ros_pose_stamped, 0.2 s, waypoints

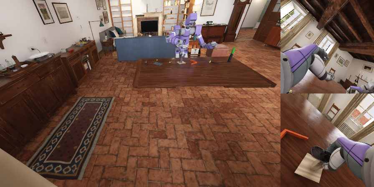R 658 -174 887, 4 -2 -100, 97 22 4, 28, tips 15 26 124, 24 68 125, 6 70 125, -10 43 56. L 521 295 1019, 35 -94 -1, -81 -30 -50, 56, tips 15 -11 125, 23 -82 125, 6 -82 125, -10 -40 66. Base. Camera 2654 -688 1571, -80 -9 -59, -7 100 -5
right_pose: {position: {x: 0.6579, y: -0.1742, z: 0.8875}, orientation: {x: 0.624, y: 0.781, z: 0.007, w: 0.021}}
right_gripper: {position: 0.0280}
right_thumb: {thumb_x: 0.0148, thumb_y: 0.0263, thumb_z: 0.1239}
right_index: {index_x: 0.0238, index_y: 0.0683, index_z: 0.1250}
right_middle: {middle_x: 0.0058, middle_y: 0.0702, middle_z: 0.1247}
right_ring: {ring_x: -0.0101, ring_y: 0.0428, ring_z: 0.0557}
left_pose: {position: {x: 0.5210, y: 0.2950, z: 1.0187}, orientation: {x: 0.457, y: -0.542, z: 0.663, w: 0.239}}
left_gripper: {position: 0.0561}
left_thumb: {thumb_x: 0.0151, thumb_y: -0.0111, thumb_z: 0.1245}
left_index: {index_x: 0.0234, index_y: -0.0819, index_z: 0.1251}
left_middle: {middle_x: 0.0061, middle_y: -0.0824, middle_z: 0.1255}
left_ring: {ring_x: -0.0098, ring_y: -0.0404, ring_z: 0.0660}
base: {forward: 0.0000, left: 0.0000, turn_left: 0.000}

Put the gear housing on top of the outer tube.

right_pose: {position: {x: 0.6577, y: -0.1744, z: 0.8874}, orientation: {x: 0.624, y: 0.781, z: 0.006, w: 0.021}}
right_gripper: {position: 0.0133}
right_thumb: {thumb_x: 0.0154, thumb_y: 0.0303, thumb_z: 0.1229}
right_index: {index_x: 0.0233, index_y: 0.0658, index_z: 0.1245}
right_middle: {middle_x: 0.0058, middle_y: 0.0682, middle_z: 0.1242}
right_ring: {ring_x: -0.0100, ring_y: 0.0428, ring_z: 0.0556}
left_pose: {position: {x: 0.5210, y: 0.2949, z: 1.0188}, orientation: {x: 0.456, y: -0.542, z: 0.664, w: 0.238}}
left_gripper: {position: 0.0563}
left_thumb: {thumb_x: 0.0152, thumb_y: -0.0103, thumb_z: 0.1245}
left_middle: {middle_x: 0.0061, middle_y: -0.0825, middle_z: 0.1254}
left_ring: {ring_x: -0.0099, ring_y: -0.0408, ring_z: 0.0656}
base: {forward: 0.0001, left: -0.0002, turn_left: 0.000}
